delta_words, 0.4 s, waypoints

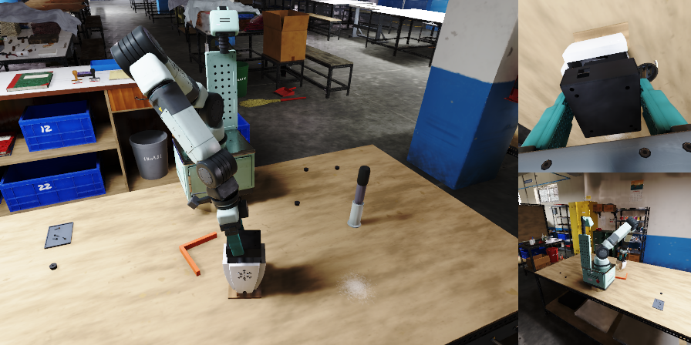R -49 625 691, 20 98 -1, -2 1 100, 75. Camera 797, 1 52 86, 100 -1 0

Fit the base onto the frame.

R down 11 near 1 tipaway 0 close 10
